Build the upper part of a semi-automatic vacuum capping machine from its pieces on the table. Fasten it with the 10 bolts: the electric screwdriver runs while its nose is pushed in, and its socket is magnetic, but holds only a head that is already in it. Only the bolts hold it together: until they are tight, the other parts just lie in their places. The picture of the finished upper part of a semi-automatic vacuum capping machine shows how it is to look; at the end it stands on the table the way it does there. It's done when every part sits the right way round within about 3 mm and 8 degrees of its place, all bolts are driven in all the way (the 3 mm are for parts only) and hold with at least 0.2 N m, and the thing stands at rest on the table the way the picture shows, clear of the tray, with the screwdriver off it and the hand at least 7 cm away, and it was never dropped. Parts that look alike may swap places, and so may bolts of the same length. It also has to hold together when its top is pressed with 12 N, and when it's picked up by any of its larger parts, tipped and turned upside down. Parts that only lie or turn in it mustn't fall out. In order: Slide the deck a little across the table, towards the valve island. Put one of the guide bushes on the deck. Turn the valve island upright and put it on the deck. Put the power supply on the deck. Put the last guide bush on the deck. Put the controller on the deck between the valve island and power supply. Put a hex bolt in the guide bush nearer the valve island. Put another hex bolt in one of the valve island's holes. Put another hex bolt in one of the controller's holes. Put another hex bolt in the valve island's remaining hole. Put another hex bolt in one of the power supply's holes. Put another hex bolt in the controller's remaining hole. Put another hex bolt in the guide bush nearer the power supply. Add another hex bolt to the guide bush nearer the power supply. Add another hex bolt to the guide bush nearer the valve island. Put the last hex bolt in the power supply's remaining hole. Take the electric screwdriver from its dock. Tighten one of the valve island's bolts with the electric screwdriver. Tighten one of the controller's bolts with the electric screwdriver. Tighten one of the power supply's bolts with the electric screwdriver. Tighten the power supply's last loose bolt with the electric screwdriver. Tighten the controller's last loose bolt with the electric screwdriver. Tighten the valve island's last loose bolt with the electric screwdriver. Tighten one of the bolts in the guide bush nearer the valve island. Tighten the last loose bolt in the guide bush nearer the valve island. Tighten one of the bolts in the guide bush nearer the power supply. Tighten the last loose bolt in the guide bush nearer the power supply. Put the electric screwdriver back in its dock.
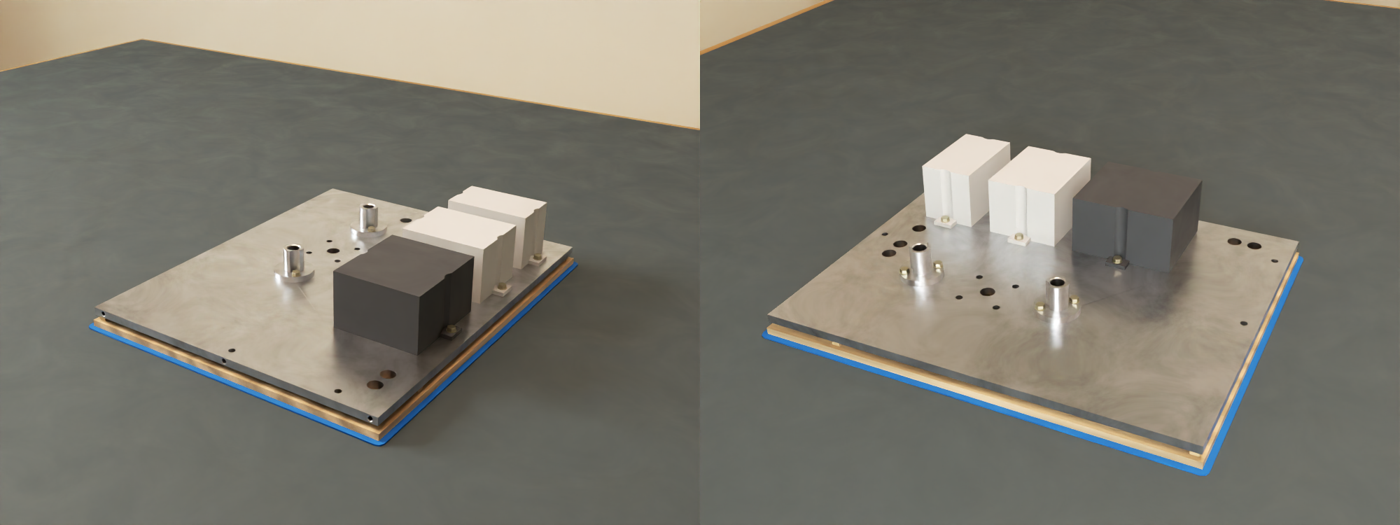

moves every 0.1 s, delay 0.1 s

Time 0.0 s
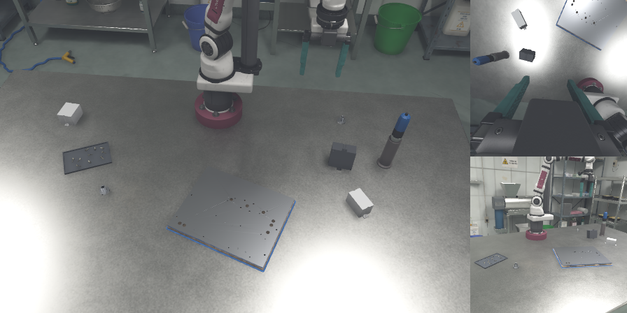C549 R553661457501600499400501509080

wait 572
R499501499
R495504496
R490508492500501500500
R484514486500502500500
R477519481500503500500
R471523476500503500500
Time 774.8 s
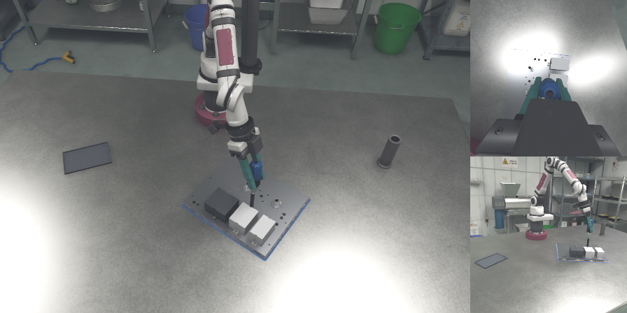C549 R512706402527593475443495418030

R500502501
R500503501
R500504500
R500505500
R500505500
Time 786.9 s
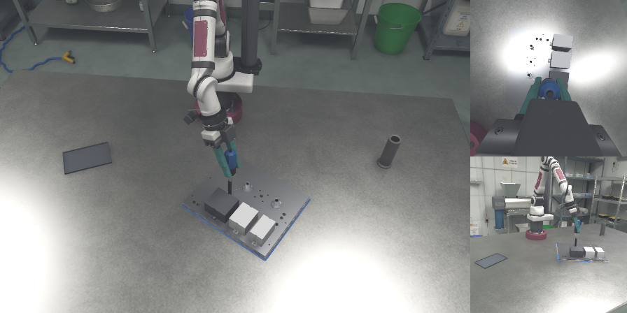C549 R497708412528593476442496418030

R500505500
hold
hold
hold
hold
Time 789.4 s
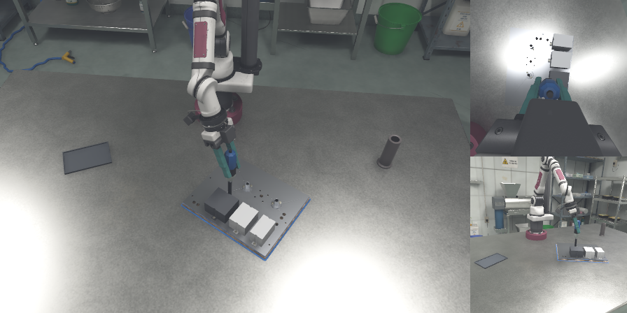C549 R497708412528593476442496418030

hold
hold
hold
hold
R500504500
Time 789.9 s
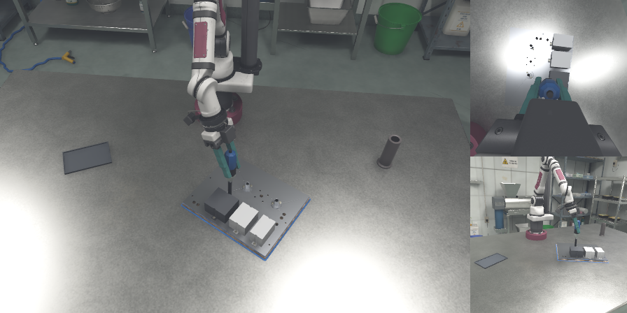C549 R497708412528593475442496418030

R500504499
hold
R500505500
hold
hold
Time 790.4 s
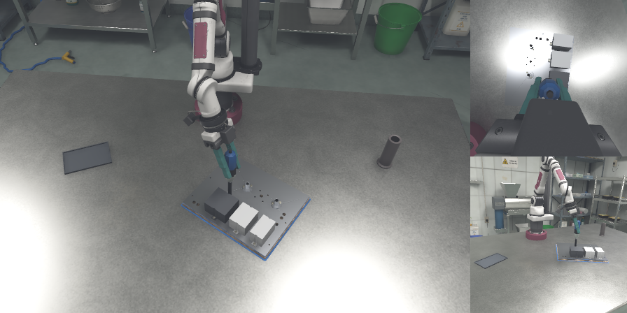C549 R497709412528593476443496418030

R500504500
hold
hold
hold
hold
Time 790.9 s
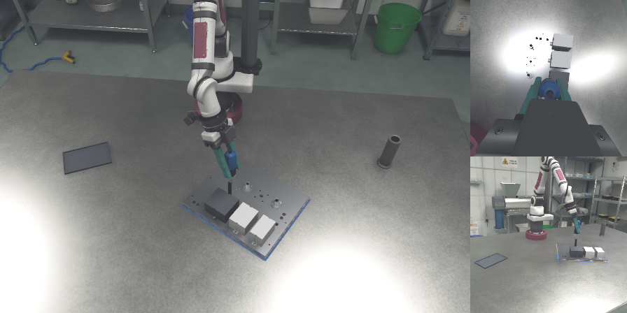C549 R497709412528593476443496418030

hold
hold
hold
hold
hold
hold
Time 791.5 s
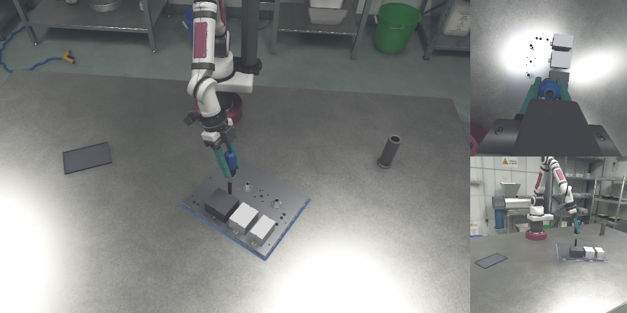C549 R497709412528593476443496418030

hold
hold
hold
hold
hold
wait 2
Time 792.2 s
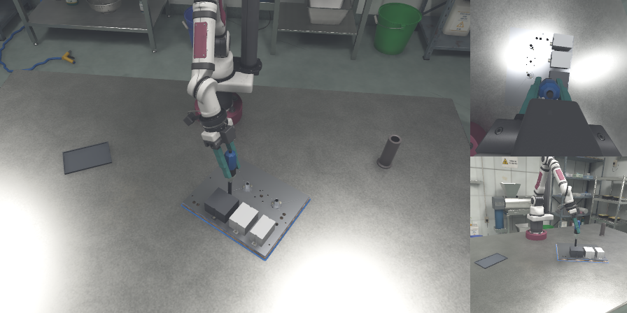C549 R497709412528593476442496418030

hold
hold
hold
hold
hold
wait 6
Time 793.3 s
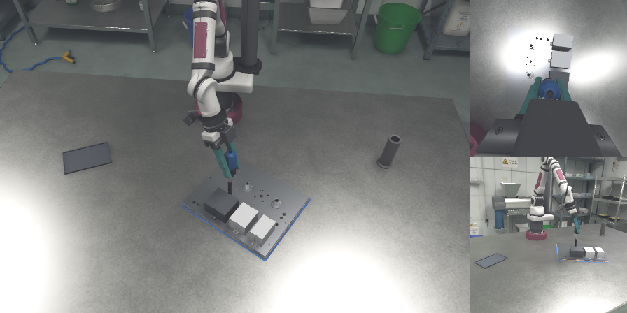C549 R497709412528593476442496418030

hold
hold
R500502500
R500500500
R500497500
R501494500
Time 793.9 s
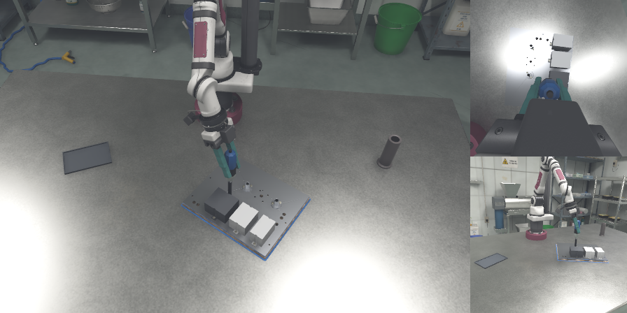C549 R497708412528593476442496418030

R501492501500500500500
R503489504501500499500
R506491508501501498500
R508495512502501497500
R509498514502500496500
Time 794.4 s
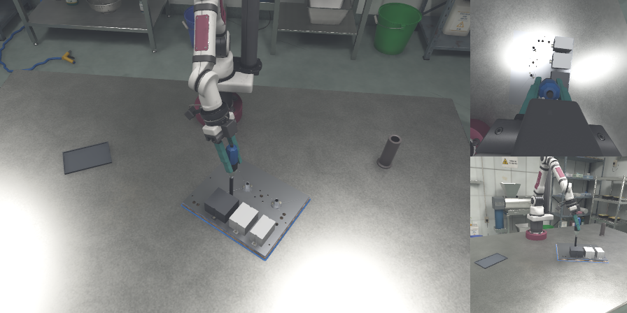C549 R499704415529593476442497419030

R508500513502500496500
R506501510502501497500
R504500506502500498500
hold
hold
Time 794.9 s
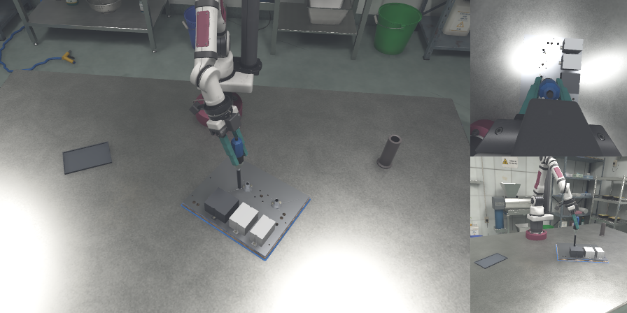C549 R502704420534592479441504419030

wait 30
R501500501
R502500501
R503500502
R504500503
R504500504501500500500
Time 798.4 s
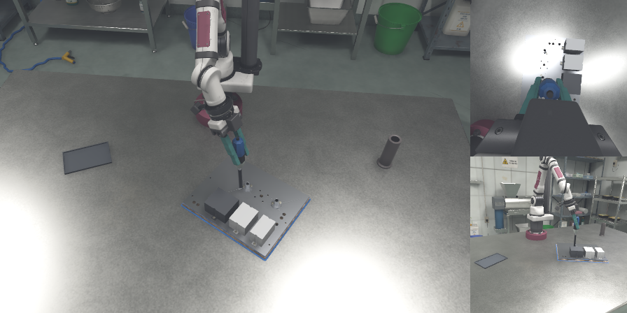C549 R503705421534592479441504419030

R504500503
R503500502
R502501501
R500502500
R500502500
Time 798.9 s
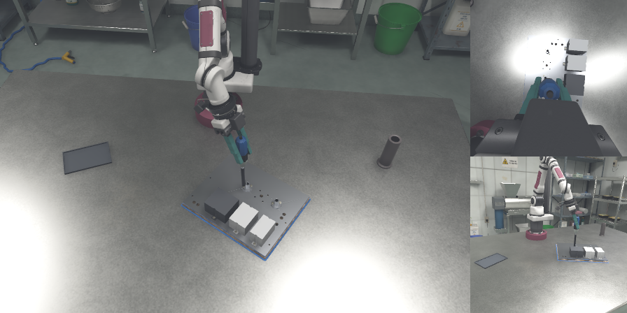C549 R505705422534592480441504419030

R500502500
R499502500
R499504500
R500506500
R500506500
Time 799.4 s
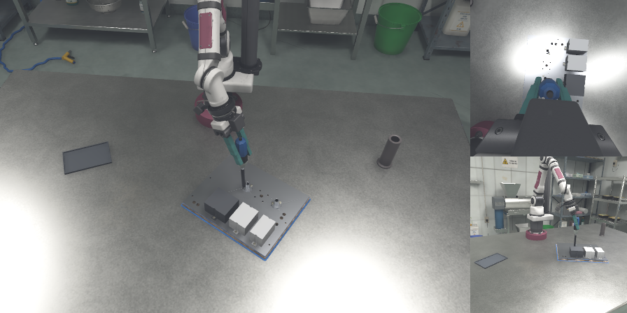C549 R505706422534592480441505419030

R500506500
hold
R500505500
hold
hold
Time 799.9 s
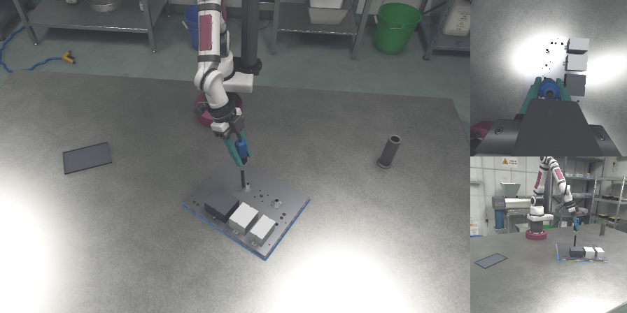C549 R504707422535592480441505419030

hold
hold
hold
hold
R500505500
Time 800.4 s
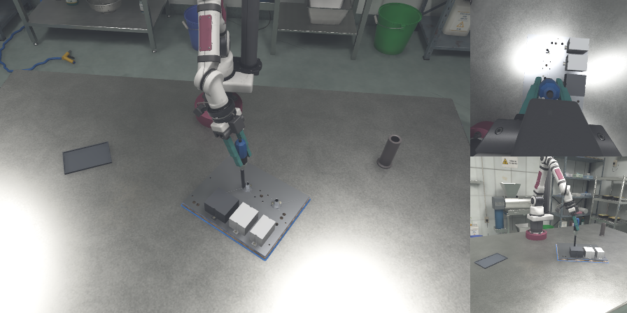C549 R504707422535592480441505419030

R500505501
hold
R500506500
hold
hold
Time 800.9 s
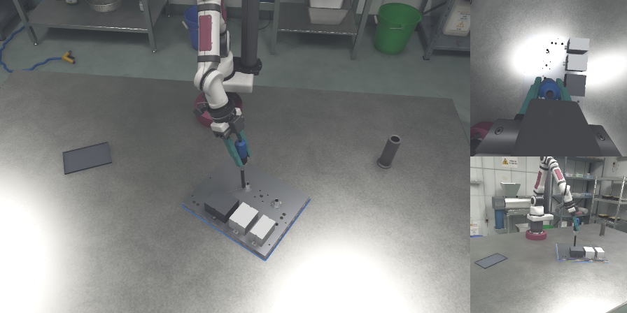C549 R504707422535592480441505419030

hold
hold
hold
hold
hold
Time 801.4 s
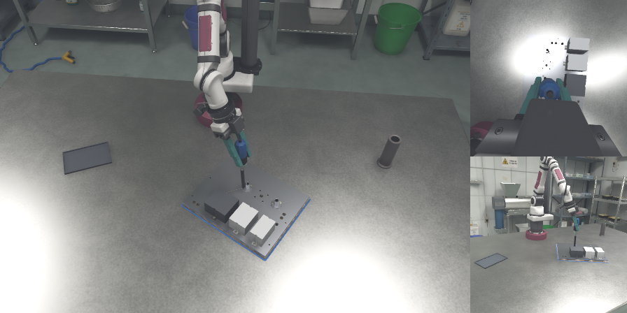C549 R504708422535592480441505419030

hold
R500506500
hold
hold
hold
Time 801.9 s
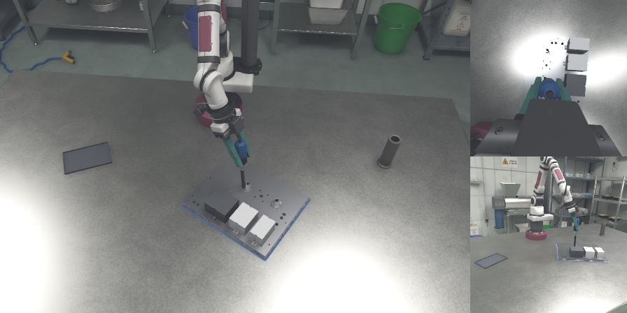C549 R504708422535592480441505419030

hold
hold
hold
hold
hold
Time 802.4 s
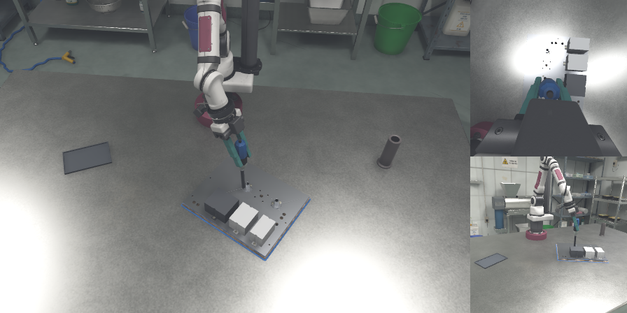C549 R504708422535592480441505419030

hold
hold
hold
hold
R500505500
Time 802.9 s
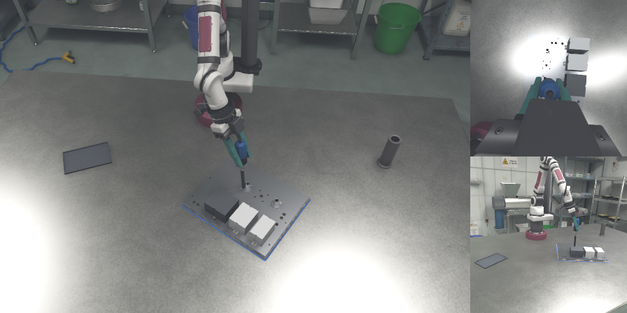C549 R504708422535592480441505419030

hold
hold
R500505500
hold
hold
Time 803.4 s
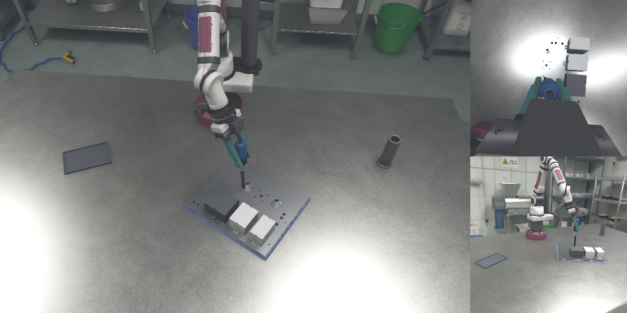C549 R504708422535592480441505419030

R500505500
hold
hold
hold
R500505500
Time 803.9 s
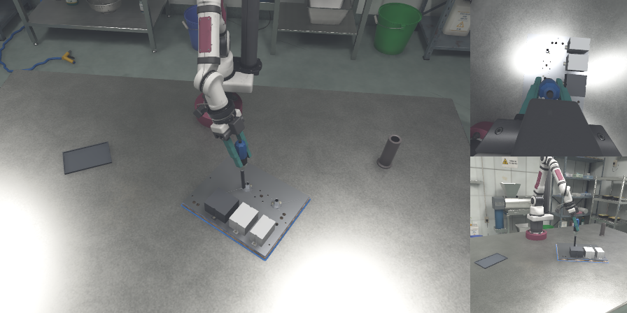C549 R505708422535592481442505418030

hold
hold
hold
hold
hold
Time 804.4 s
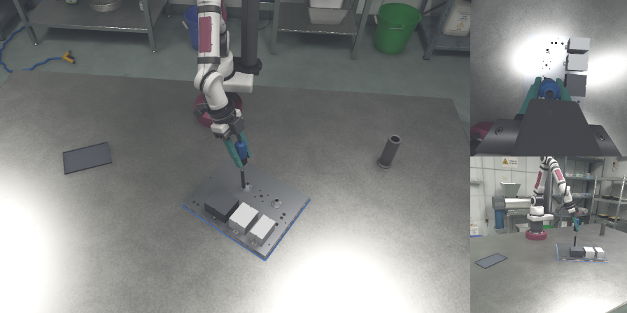C549 R505708422535592480441505419030

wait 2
R500503500
R500500500
R500496500
R499493500
R499490499
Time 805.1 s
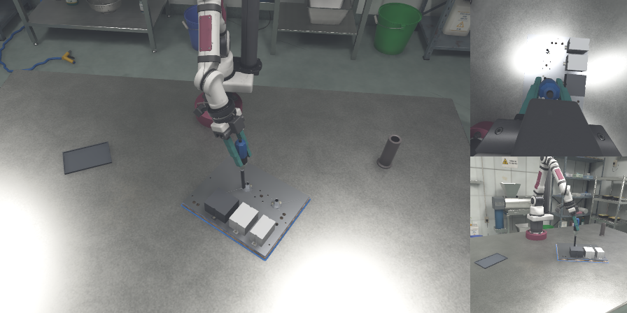C549 R505707422535592480441505419030

R498488499
R499490498
R502492499500500501500
R507492501499499502500
R512493504499499503500
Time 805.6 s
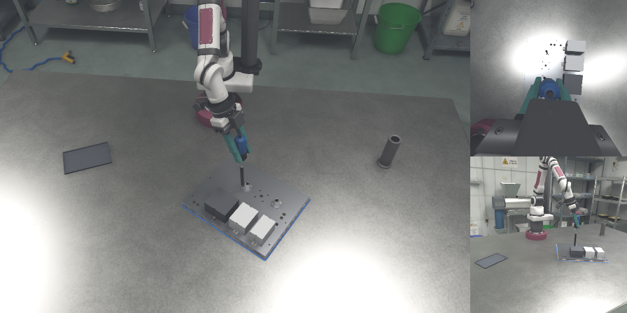C549 R505702421533592480441503419030

R517498507499500503500
R521502508499500504500
R520505508499499504500
R516507506499499503500
R510507504
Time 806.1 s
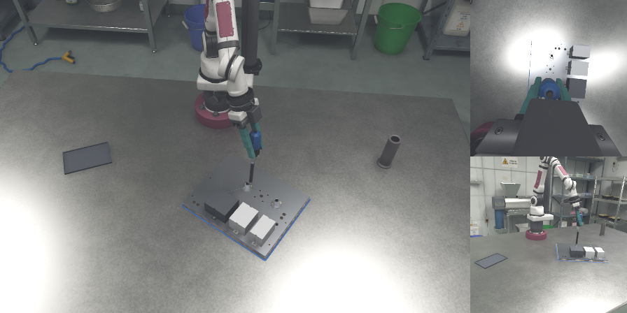C549 R514703425526594478442497418030

R505505502500500501500
R502502501
hold
hold
hold
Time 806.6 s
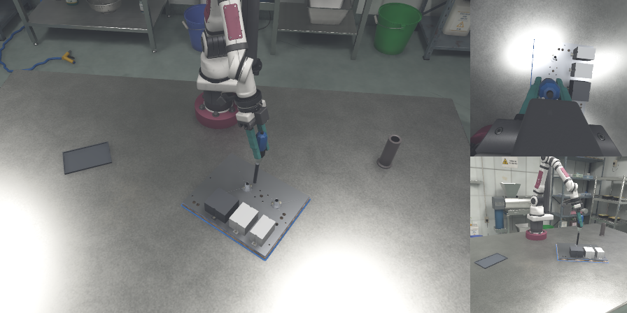C549 R517705426525594478442496418030

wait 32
R499499500
R498499499
R496499498
R495499498
R495500498499500500500
R495500498
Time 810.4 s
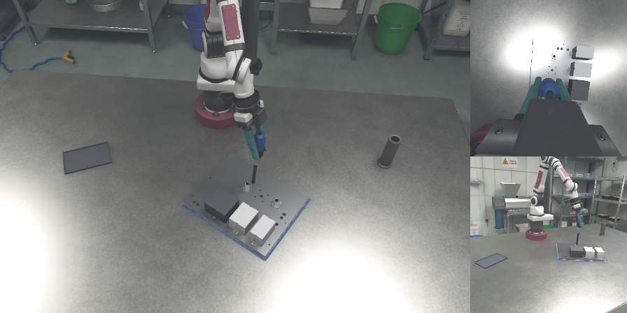C549 R515705425525594477443496418030

R496500498
R497501498500500499500
R498502499
R499502500
R500502500
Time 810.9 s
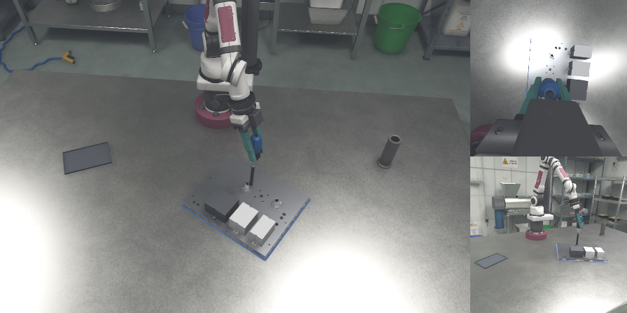C549 R513705424526594477442496418030

R500502500500500501500
R500503501
R499504500
R499506500
R500507500
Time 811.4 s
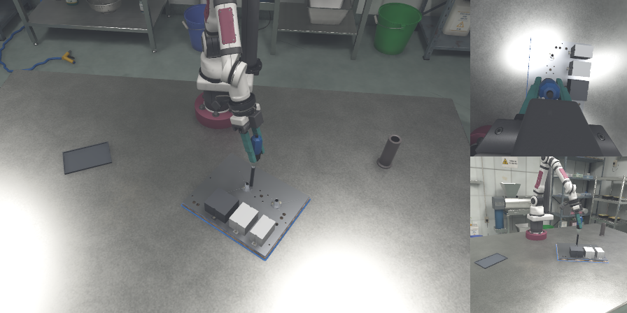C549 R513707424526594477442496418030

R500506500
R500506500
hold
hold
hold
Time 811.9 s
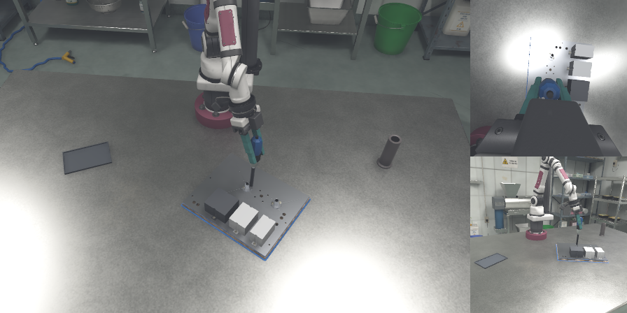C549 R514707424526594477442496418030

hold
hold
hold
hold
hold
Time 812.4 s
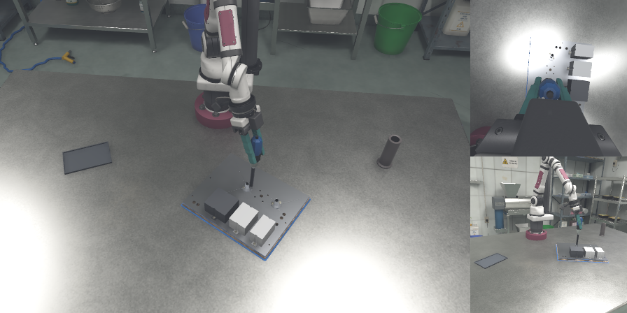C549 R514708424526594477442496418030

hold
hold
hold
hold
R500504501
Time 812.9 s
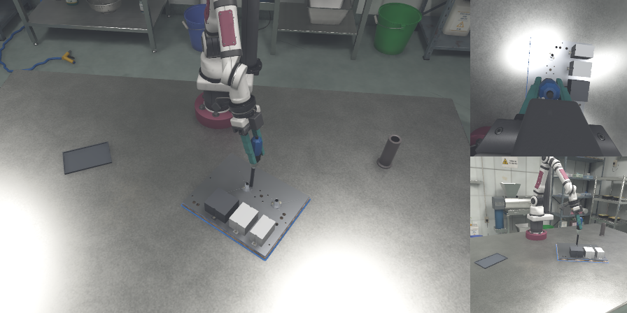C549 R514708424526594477442496418030

hold
hold
R499504500
hold
hold
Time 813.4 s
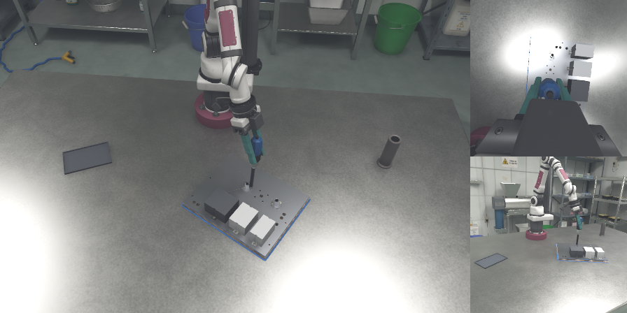C549 R514708424526594477442496418030

R500504501
R500505501
hold
hold
hold
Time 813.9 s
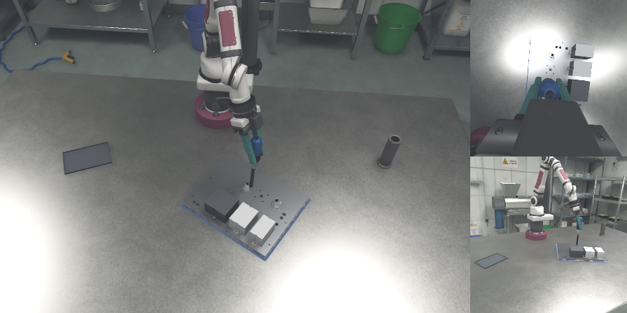C549 R514708424526594477442495418030

hold
hold
hold
hold
hold
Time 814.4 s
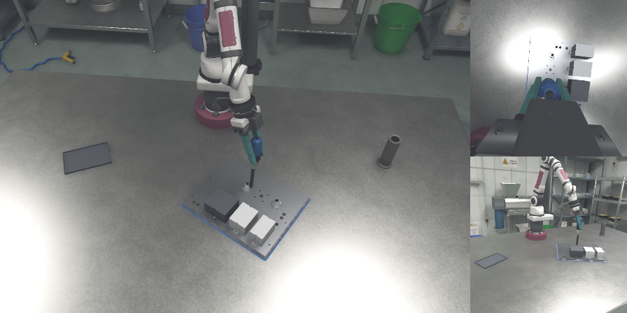C549 R514708424526594477442495418030

hold
hold
hold
hold
hold
